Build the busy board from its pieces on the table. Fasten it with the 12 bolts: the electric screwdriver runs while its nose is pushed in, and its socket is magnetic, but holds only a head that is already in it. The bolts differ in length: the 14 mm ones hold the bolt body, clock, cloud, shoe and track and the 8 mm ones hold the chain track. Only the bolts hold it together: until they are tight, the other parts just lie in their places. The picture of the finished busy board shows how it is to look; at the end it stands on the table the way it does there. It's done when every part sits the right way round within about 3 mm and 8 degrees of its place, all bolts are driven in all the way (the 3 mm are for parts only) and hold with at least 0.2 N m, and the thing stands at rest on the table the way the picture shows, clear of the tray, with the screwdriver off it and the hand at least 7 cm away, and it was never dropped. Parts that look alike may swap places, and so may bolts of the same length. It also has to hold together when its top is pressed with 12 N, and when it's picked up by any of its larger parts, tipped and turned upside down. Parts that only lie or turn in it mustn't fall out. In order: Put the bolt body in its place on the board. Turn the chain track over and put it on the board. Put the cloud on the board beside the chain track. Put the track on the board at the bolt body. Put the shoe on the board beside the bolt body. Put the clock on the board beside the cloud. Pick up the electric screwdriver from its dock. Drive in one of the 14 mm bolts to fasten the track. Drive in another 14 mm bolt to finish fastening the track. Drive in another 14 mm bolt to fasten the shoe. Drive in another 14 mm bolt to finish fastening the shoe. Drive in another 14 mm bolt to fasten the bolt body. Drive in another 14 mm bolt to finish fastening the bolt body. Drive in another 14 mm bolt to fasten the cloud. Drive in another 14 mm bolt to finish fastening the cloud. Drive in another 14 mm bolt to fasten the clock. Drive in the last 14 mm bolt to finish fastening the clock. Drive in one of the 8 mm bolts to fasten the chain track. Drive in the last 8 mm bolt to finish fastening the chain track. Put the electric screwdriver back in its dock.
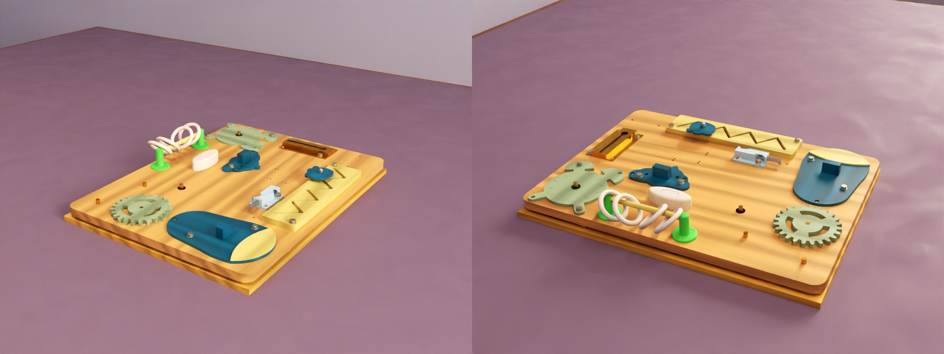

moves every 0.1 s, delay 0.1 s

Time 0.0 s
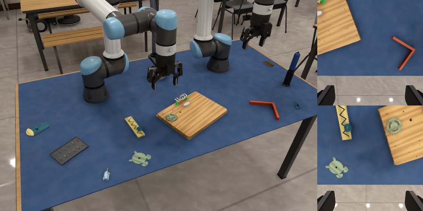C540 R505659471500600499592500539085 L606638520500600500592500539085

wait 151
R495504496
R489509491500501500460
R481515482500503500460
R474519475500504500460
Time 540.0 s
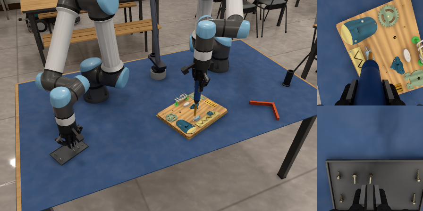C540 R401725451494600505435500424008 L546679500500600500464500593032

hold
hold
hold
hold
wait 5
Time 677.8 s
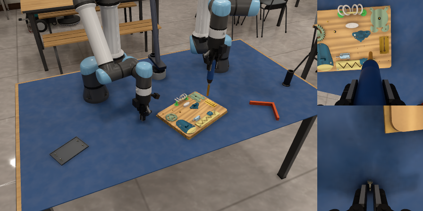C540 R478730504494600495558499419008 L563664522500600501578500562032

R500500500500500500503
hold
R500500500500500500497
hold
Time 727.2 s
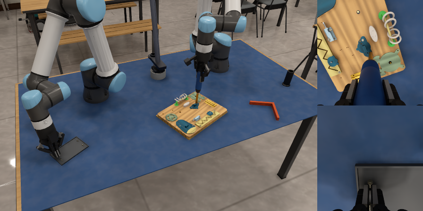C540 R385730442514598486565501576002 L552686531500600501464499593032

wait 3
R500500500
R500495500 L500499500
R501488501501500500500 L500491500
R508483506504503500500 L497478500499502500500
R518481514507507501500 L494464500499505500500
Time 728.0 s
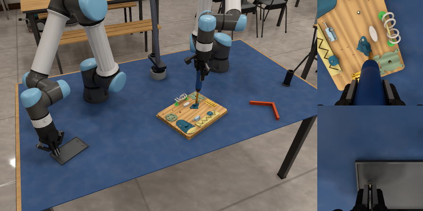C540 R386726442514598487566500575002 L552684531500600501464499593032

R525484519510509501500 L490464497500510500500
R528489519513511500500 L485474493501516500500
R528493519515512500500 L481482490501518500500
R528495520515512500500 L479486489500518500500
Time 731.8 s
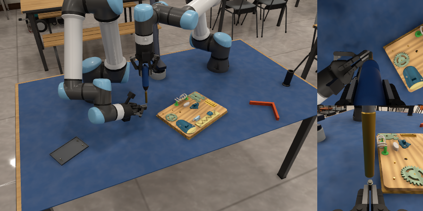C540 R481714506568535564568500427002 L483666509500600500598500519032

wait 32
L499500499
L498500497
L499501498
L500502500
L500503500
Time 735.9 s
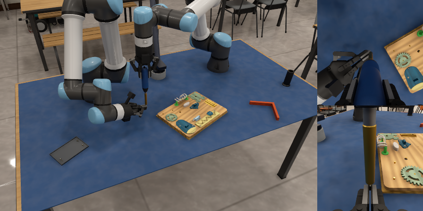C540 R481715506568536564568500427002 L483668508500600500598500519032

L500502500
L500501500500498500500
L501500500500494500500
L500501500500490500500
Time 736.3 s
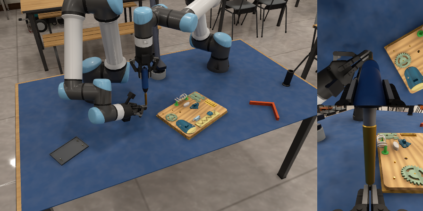C540 R481715506568536564568500427002 L483668508500600500598500520032

L499501500500486500500
L499501499500484500500
L499500498500484500500
L500500498500483500500
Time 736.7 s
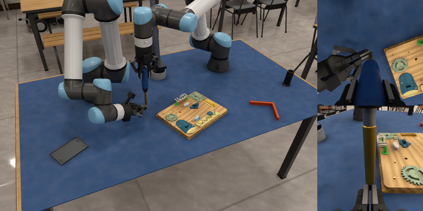C540 R481715506568536564568500427002 L483668508501600501592499539032

L502500500499481501500
L503500500499473501500
L501500501499464500500
L499500499500458499500
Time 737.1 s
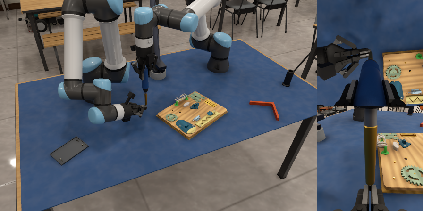C540 R481715506568536564568500427002 L483668507500600501575500566032

L499499500500456499500
L501500499500455500500
R500499500 L501499501499455500500
L501500501499457500500
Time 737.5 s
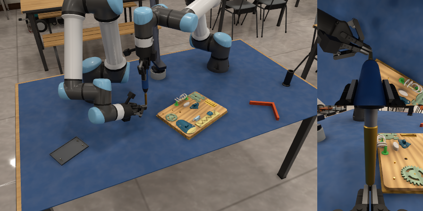C540 R481714506568536564568500427002 L483668507500600501518499598032

L501500501499463500500
L500500499500485500500
L500499499500512500500
L499499499500525500500
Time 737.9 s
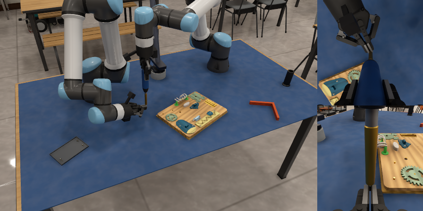C540 R481714506568536564568500427002 L484668508500600501471499596032

L499499501499527500500
L499500501499527500500
L499499499500526500500
L500499500500518500500
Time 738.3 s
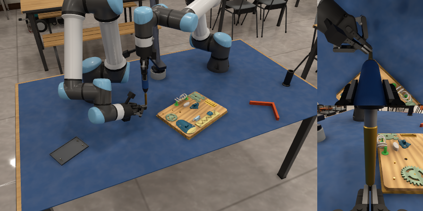C540 R481714506568535564568500427002 L483668508500600500510500600032

L500499500500507500500
hold
hold
hold
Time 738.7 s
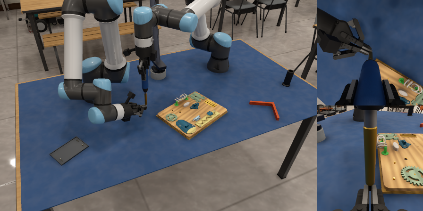C540 R481714506568535564568500427002 L483668508501600501526499597032

hold
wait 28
R500501500500500500510
hold
R500500500
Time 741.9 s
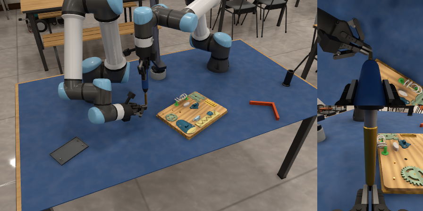C540 R481714506568535564568500427016 L483668507501600501526499597032

R498498497 L499497500
R494496494 L499494500
R490494489 L500492500
R486493485 L501492499
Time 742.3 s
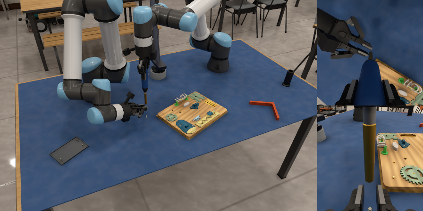C540 R480714505568535564568500427016 L483667507501600501526499597032

R486494486 L500494499
R489495490 L500497500
R493497494
hold
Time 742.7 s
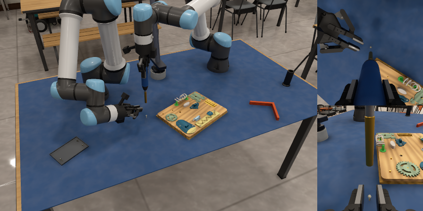C540 R474711499568536564568500427016 L483665507501600501526499597032

hold
hold
hold
hold
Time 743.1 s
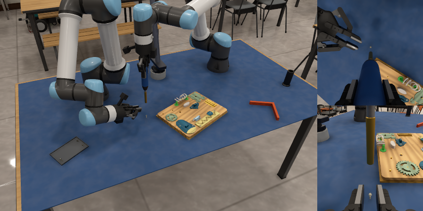C540 R473711499568535564568500427016 L483665507501600501526499597032

hold
hold
hold
hold
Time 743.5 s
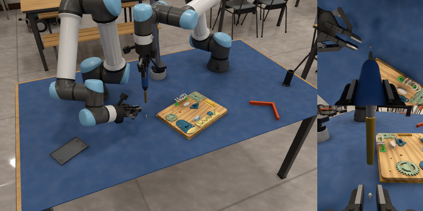C540 R473711499568535564568500427016 L483665507501600501526499597032

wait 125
R500500500500500500484
R501501501499500501500 L506499502
R502502502497499503500 L514498504
R503504503494499506500 L526498507
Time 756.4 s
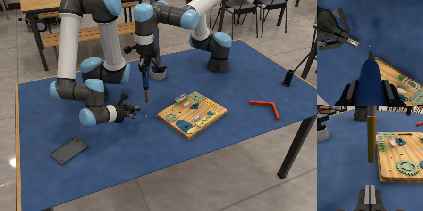C540 R474711499568537564568500427000 L485665508501600500526499597032

R504506503491499509500 L539499510
R504507503488499511500 L546498511
R504507503486499512500 L551498512500500500500
R503506504486499513500 L552498513
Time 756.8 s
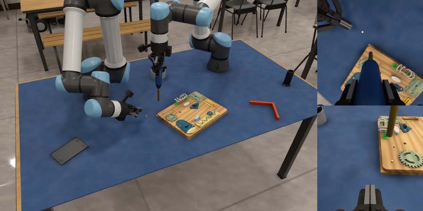C540 R475714500560555558570499429000 L502665512500600500526500597032

R502506504487499513500 L553499512
R503506503486499512500 L553500511
R504507503486499512500 L553500511
R504506503486500513500 L551499511
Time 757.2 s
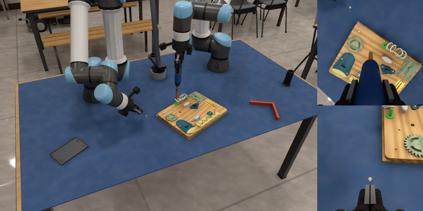C540 R477717501547575546571499430000 L526665516499600500526500597032

R504506503486500513500 L550499511
R504506503486499512500 L551498511
R503506503487499512500 L553497511
R502506503487499512500 L551497511
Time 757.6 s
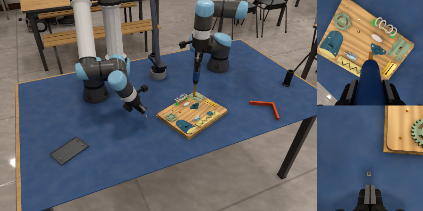C540 R479719503530590530572499431000 L549665521499600500526500597032

R503507503486499513500 L548498511
R503508503486499513500 L538499509
R502508502487499512500 L525499506
R501507502488499510500 L512499502
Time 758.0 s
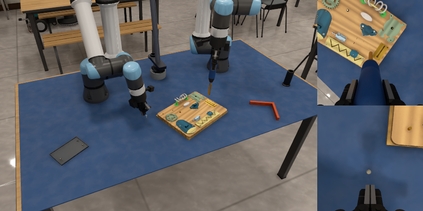C540 R480722504512599512573500432000 L567665525499600500526500597032

R501506501490499509500
R501508501493499506500 L500499500
R500511501
R499510500499500501500
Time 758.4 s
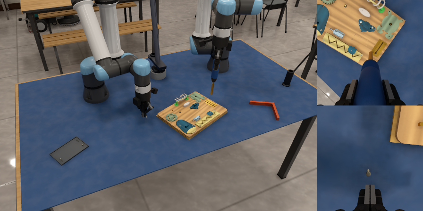C540 R480726504500600500574500433000 L569665525500600500526500597032

R499506499
R500503500
hold
R501500501
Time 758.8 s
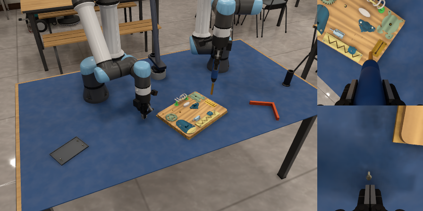C540 R480728504500600499574500433000 L569665525500600500526500597032

R502499502
R502499503
R501500503
R501500502
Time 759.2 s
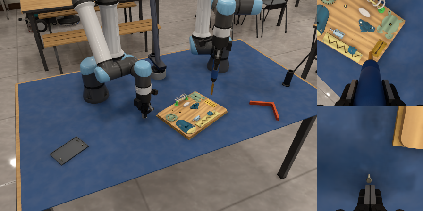C540 R481728505500600499574500433000 L569665525500600500526500597032

R502500502
R503500502
R503500502
hold
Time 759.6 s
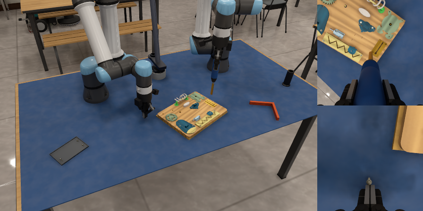C540 R482728506500600499574500433000 L569665525500600500526500597032

hold
hold
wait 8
R499500499 L500499499
L500499497
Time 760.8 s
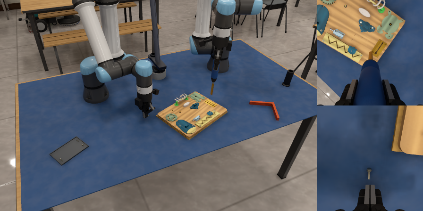C540 R482728506500600499574500433000 L569665525500600500526500597032

R500499501
R501499502
hold
R501499500
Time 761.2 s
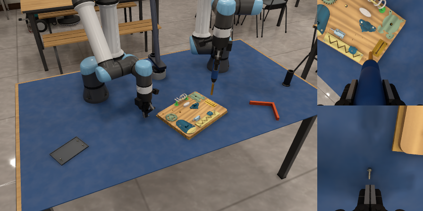C540 R482728506500600499574500433000 L569665524500600500526500597032

R500495500
R500491501500500500514
R502492502498500501509
R504496504496500503500
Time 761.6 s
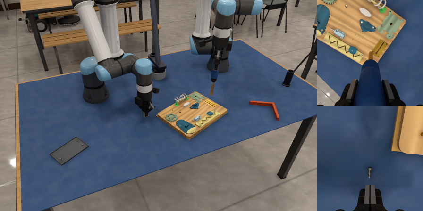C540 R482726506500600499574500433001 L569665524500600500526500597032

R504501505496500503500
R503503503497500503500
R501503502
hold
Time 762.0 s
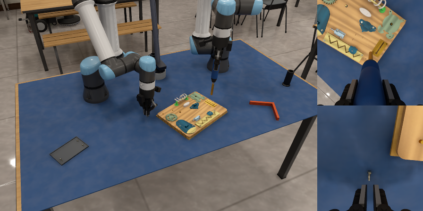C540 R484725508495600494574499433008 L569665524500600500526500597032

hold
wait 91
R500501500
R500505501
R500507501
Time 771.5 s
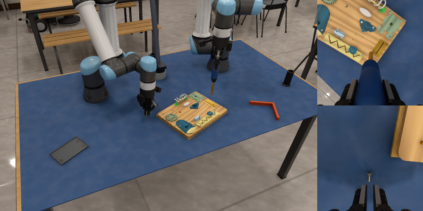C540 R484726508495600494574500433008 L569665524500600500526500597032

R500507501
R500506501
R500504500
R500503500
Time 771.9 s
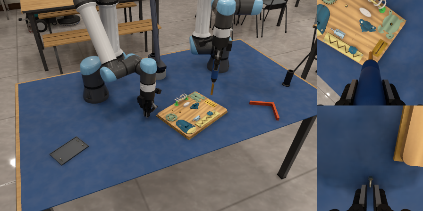C540 R484729509495600494574500433008 L569665524500600500526500597032

R500503500
hold
hold
R500500500500500500503
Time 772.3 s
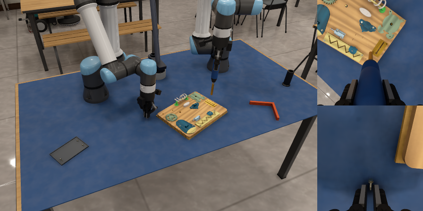C540 R484730509495600494574500433008 L569665524500600500526500597032

R500500500500500500503
R500500500500500500496
hold
hold
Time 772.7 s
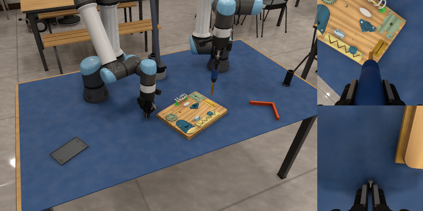C540 R484730509495600494574500433005 L569665524500600500526500597032

R500501500
R500502499
hold
hold
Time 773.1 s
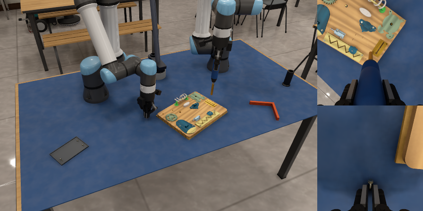C540 R484730508495600494574500433005 L569665524500600500526500597032

hold
hold
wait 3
R501500501500500500495
hold
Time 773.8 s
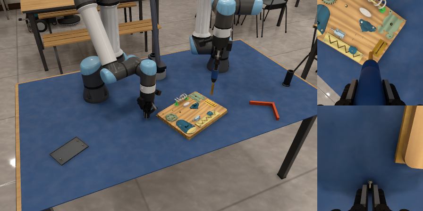C540 R484731508495600494574500433005 L569665524500600500526500597032

R500501500
hold
hold
hold
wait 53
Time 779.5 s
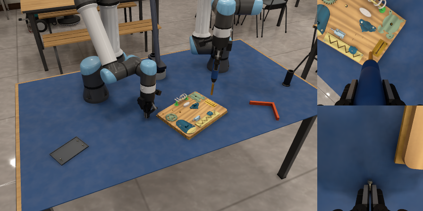C540 R484731508495600494574500433002 L569665524500600500526500597032

hold
R500498500 L497498500
R500492501501500499500 L490497499500501500500
R501488501503500497500 L481497496500504500500
R500489500507501494500 L470497492500510500500
R500491499511501490500 L461497490500515500500
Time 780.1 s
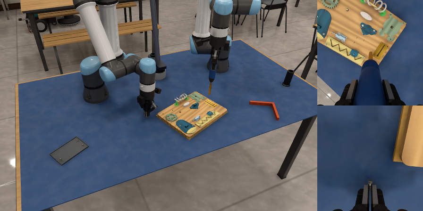C540 R484728509497600496574499433002 L565664524500600500528500596032

R501492500513501488500 L454495490500518500500
R501493500514501487500 L452494490500519501500
R500492500514501487500 L452494490500519501500
R499492499514501487500 L452495490500519501500
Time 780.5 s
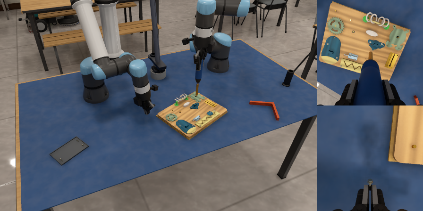C540 R484724509514598513573498432002 L546662520501600500552499586032

R499492498514501487500 L454497491500519501500
R498493498514501487500 L453498491500519501500
R498493498514500488500 L453498490500519501500
R497494498514500488500 L453498490500519501500
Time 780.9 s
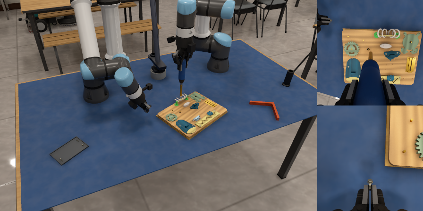C540 R483721508534589531572498430002 L525661516501600501574499567032

R496495496514501487500 L454498490500519501500
R496495495514501487500 L454497490500519501500
R496495496514500488500 L453497490500519501500
R496496496514500488500 L451499489500518500500
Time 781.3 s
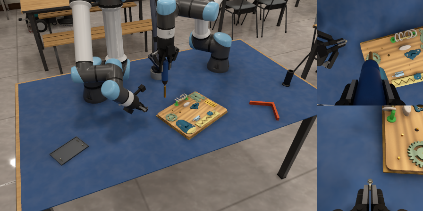C540 R482718507550573547571498429002 L504660512500600501590499543032

R495496495514501487500 L455503490500515500500
R496496496514501487500 L467508493500511501500
R497496497515500487500 L481510498499506501500
R499496499514500488500 L492509500
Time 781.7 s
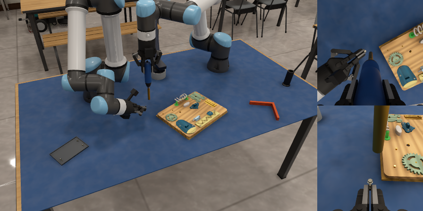C540 R480716505563551559569498428002 L485662509501600501598499521032

R502497501512500489500 L498507499
R504499503510500491500 L500504499
R503500503507500494500
R502500503505500496500
